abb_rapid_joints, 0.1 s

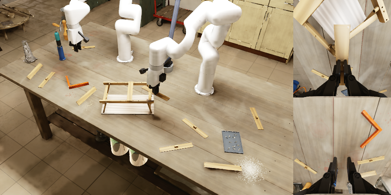R joints 20 -31 -42 143 -23 63 -101, 370 -480 200, 0 0 -100, 100 7 0, 24. L joints 46 -12 -23 137 -5 54 -67, 426 179 181, 0 0 -100, -100 7 0, 7. Camera 1419 793 1126, -63 -42 -65, -56 83 0
T_ROB_R: MoveAbsJ [20.3,-30.9,-41.8,143.1,-22.9,62.8,-100.5], vmax, fine, tool0;
T_ROB_R: g_MoveTo 24.1;
T_ROB_L: MoveAbsJ [45.9,-11.6,-22.7,136.6,-5.5,54.1,-67.4], vmax, fine, tool0;
T_ROB_L: g_MoveTo 6.7;

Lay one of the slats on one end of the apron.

T_ROB_L: MoveAbsJ [49.4,-12.6,-22.7,137.8,-5.8,54.0,-81.3], vmax, fine, tool0;
T_ROB_L: g_MoveTo 0.3;
